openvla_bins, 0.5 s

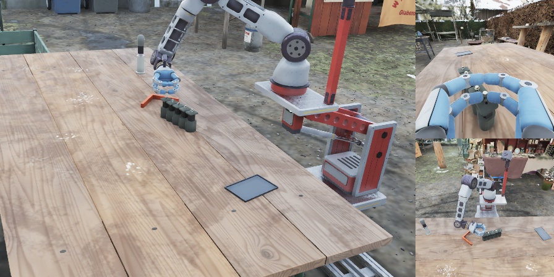R -164 -199 1896, 18 61 -77, -98 2 -21, 0, tips 18 -6 130, 18 6 129, -18 11 131, -18 -11 131. Base. Camera 1544, 7 -90 -44

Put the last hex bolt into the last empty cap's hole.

127 133 130 128 128 129 0 128 128 128 128 128 128 128 128 128 128 128 128 128 128 128
